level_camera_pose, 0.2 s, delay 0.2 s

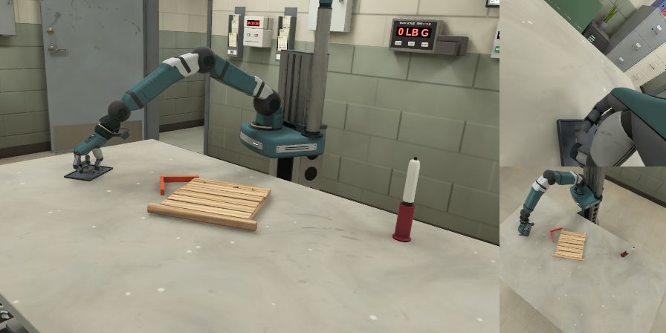R -517 486 1402, -2 100 1, -83 -2 -56, 0, tips 18 41 106, 19 53 107, 7 45 62. Base. Camera 501, 2 29 96, 100 -6 0
R371622600498600501417498444000t500500500i500500500m500500500 B500500500

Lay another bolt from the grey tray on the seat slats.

R373616600498600501418498443000t500501499i500497499m500499501
